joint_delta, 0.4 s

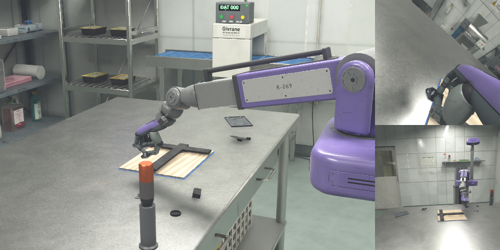R joints 19 76 132 16 -41 -25, 725 -182 77, 0 1 -100, 100 -5 0, 0, tips 17 38 104, 19 57 103, 7 33 74, -8 29 67, -17 31 59. Torso joints 684. Base. Camera -19 1236 652, 37 -88 -28, -92 -39 -1

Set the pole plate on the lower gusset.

R535493522517502464500t501503498i501497498m500499501r500500499l501500501 B500500500
